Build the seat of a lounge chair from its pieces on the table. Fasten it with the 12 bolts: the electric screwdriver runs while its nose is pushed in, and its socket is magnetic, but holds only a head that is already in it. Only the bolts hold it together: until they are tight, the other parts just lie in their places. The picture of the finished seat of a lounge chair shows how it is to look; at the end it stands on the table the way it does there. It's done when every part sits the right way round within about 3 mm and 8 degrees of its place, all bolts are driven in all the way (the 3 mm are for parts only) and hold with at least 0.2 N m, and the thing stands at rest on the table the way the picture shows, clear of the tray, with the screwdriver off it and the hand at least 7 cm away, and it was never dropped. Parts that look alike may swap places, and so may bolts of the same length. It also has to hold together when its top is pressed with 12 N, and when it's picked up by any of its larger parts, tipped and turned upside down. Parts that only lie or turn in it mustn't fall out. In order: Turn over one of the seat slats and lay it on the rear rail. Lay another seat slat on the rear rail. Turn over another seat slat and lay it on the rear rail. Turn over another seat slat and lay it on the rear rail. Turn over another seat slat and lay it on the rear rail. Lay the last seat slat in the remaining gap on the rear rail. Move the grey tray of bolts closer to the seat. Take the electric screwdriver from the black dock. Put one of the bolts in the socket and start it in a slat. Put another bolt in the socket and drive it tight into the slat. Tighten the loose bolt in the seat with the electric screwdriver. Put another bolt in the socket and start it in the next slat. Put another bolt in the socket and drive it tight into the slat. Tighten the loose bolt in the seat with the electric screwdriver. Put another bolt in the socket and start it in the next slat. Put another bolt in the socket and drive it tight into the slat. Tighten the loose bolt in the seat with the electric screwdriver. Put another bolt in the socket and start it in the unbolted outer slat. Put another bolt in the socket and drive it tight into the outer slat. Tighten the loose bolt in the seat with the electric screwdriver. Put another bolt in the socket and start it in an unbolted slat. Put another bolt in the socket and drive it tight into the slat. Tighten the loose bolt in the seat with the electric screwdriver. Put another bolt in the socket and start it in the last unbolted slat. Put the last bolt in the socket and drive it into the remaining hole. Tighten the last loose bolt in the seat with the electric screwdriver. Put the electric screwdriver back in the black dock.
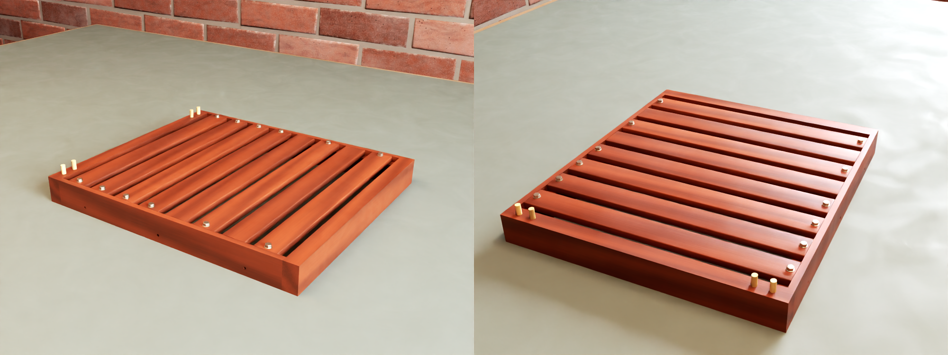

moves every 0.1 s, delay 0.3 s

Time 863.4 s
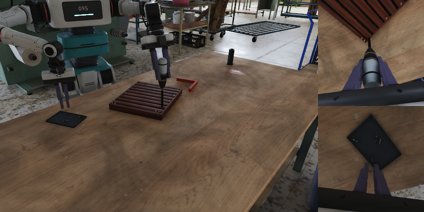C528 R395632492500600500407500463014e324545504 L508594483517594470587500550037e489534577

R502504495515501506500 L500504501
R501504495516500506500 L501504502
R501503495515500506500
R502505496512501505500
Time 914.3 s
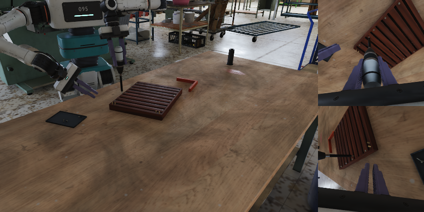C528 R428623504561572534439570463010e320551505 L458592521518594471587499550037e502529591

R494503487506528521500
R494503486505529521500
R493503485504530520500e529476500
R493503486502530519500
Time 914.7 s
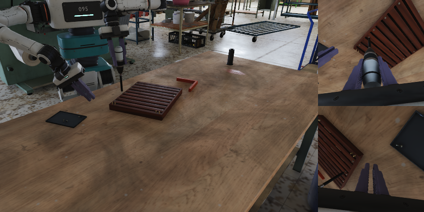C528 R425625498545586524411546502010e328541503 L458592521518594471587499550037e502529591

R493503486500531518500
R494502486499531517500
R494503487498530515500e525494503
R495506489497527513500
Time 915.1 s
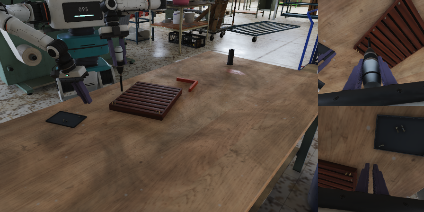C528 R423626492526596513412517544010e340531503 L458592521518594471587499550037e502529591

R495509491497522510500e519504502
R496510493497515507500e512509501 L500500501
R498508496498509504500
R499507499499505502500
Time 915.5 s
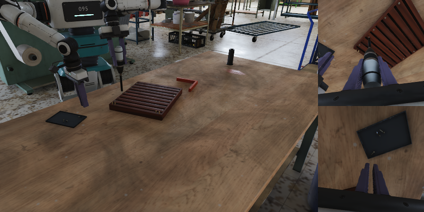C528 R421627487509600504434503575010e351527505 L458591521518594471587499550037e502529591

R499505500
hold
hold
hold
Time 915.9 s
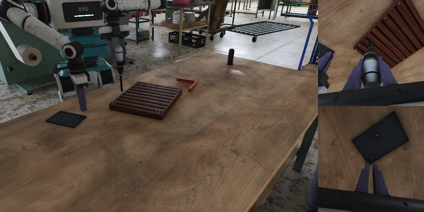C528 R419631484500600500452500588010e356530505 L458592521518594471587499550037e503529591

hold
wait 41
R500500499500496500500 L499500501
R499500499500491500500 L498503501
R498499499500484500500 L498505501
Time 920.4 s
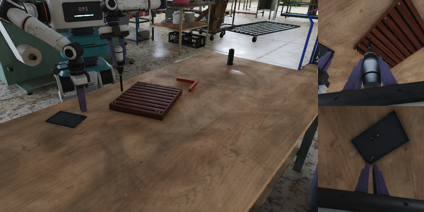C528 R419632484500600500452500588010e356530505 L458592521518594471587499550037e503529591

R497499498500476500500 L498505501
R496499497500468500500 L499505501
R495498496500461500500 L500505501
R494498495500457500500 L500504501
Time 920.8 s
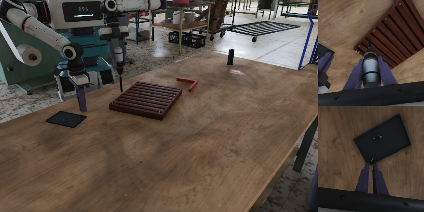C528 R419632484500600500440500580010e355531505 L458593522518594471587499550037e503530591

R494499495500455500500 L500505501
R494499495500454500500 L500506500
R495498495500455500500 L500506500
R495498495500455500500 L500506500
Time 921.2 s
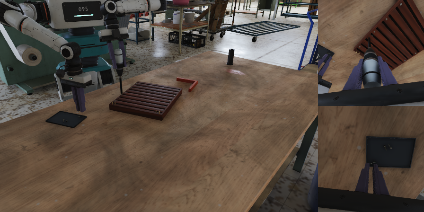C528 R417631482500600500407500536010e352533504 L457595522518594471587500550037e503531591

R494499496500455500500
R494499496500454500500
R495499495500454500500
R494498495500455500500
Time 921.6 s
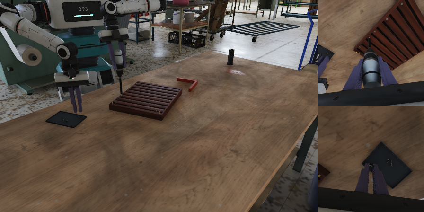C528 R414630480500600500405500468010e349535503 L457596521517594470587500550037e503531590

R494499495500455500500
R495499495500455500500e495500500
R494499495500455500500
R495498495500454500500
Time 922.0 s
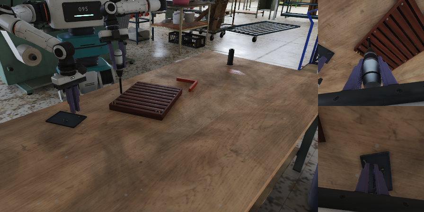C528 R411630478500600500447500415010e346536503 L457596521517594470587500550037e503531590

R495499495500454500500
R494499495500455500500
R494498495500455500500
R494498495500455500500e497499500
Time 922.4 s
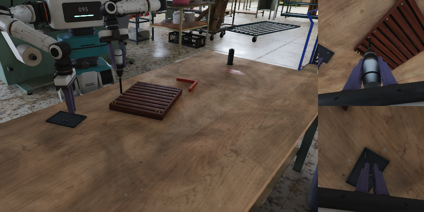C528 R409629475500600500513500401010e344537503 L457596521517594470587500550037e503532591

R494499495500455500500 Le500499500
R494498495500454501500
R495498495500454500500
R494500495500455500500
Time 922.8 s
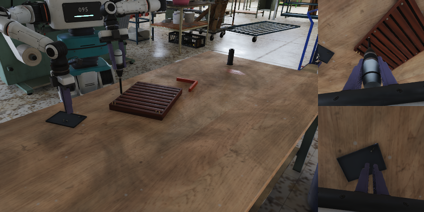C528 R407628474500600500567500425010e341538503 L457596521518594470587500550037e503532591

R494499494500456500500
R495502495500460501500
R496505496500465501500
R497507498500474500500
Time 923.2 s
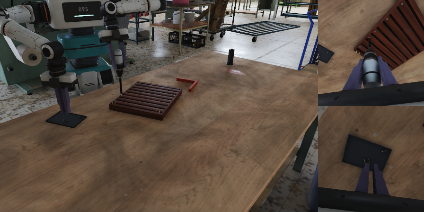C528 R404628472500600500599500485010e339538502 L457596521518594470586500550037e503531591

R498508498500482500500
R499508499500490500500
R500507500500496500500
hold
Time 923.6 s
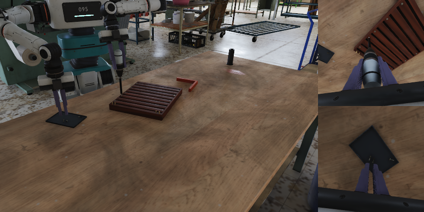C528 R402629470499600500590500544010e338540502 L457596521517594470587500550037e503531591

R500501499
hold
hold
hold
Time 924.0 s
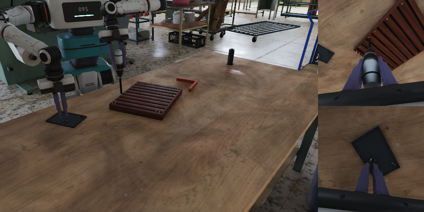C528 R402632470499600500585500552010e338541502 L457596521517594470587500550037e503531591

hold
hold
hold
hold
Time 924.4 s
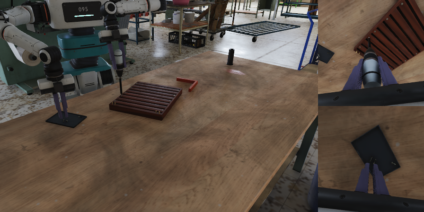C528 R402632469499600500585500552010e339541502 L457596521517594470587500550037e503531591

hold
hold
hold
hold
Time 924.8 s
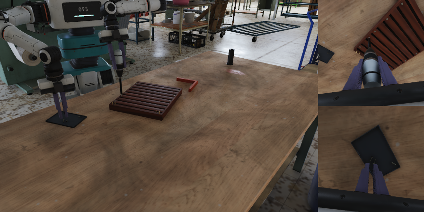C528 R402632469499600500585500552010e339541502 L457596521517594470587500550037e503531591

hold
hold
hold
hold
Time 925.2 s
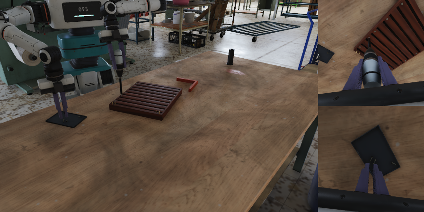C528 R402632469499600500585500552010e339541502 L457596521517594470587500550037e503531591

hold
hold
hold
hold
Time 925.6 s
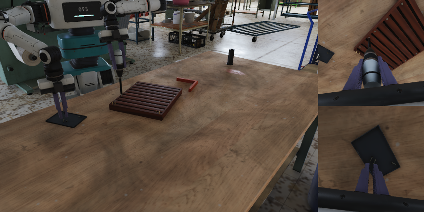C528 R402632469499600500585500552010e339541502 L457596521517594470587500550037e503531591

hold
hold
hold
hold
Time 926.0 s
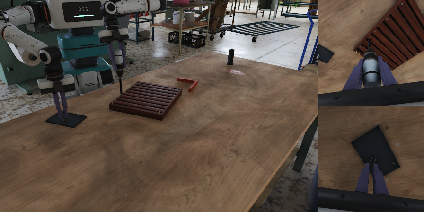C528 R402632469499600500585500552010e339541502 L457596521517594470587500550037e503531591

hold
hold
hold
hold
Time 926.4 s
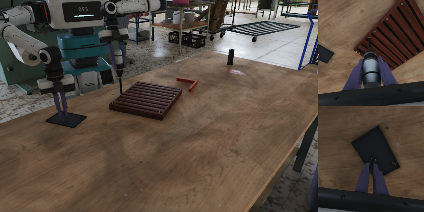C528 R402632469499600500585500552010e339541502 L457596521518594470587500550037e503531591

hold
hold
hold
hold
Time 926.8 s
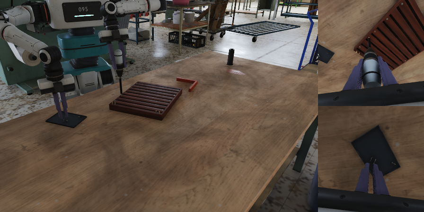C528 R402632469499600500585500552010e339541502 L457596521517594470587500550037e503531591

hold
hold
hold
hold
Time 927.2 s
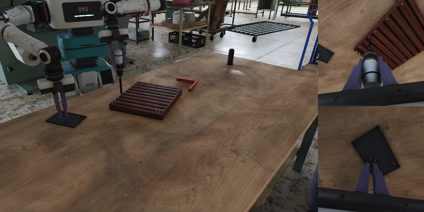C528 R402632469499600500585500552010e339541502 L457596521517594470587500550037e503531591

hold
hold
hold
hold
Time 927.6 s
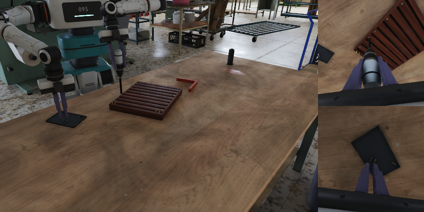C528 R402632469499600500585500552010e339541502 L457596521517594470587500550037e503531591

hold
hold
hold
hold
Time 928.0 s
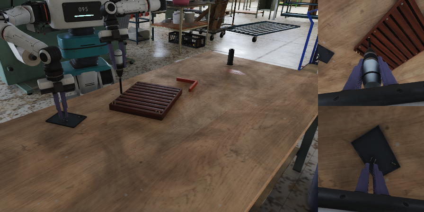C528 R402632469499600500585500552010e339541502 L457596521517594470587500550037e503531591

hold
hold
hold
hold
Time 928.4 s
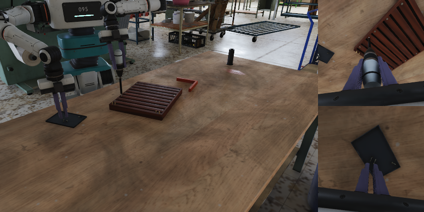C528 R402632469499600500585500552010e339541502 L457596521517594470587500550037e503531591

hold
hold
hold
hold
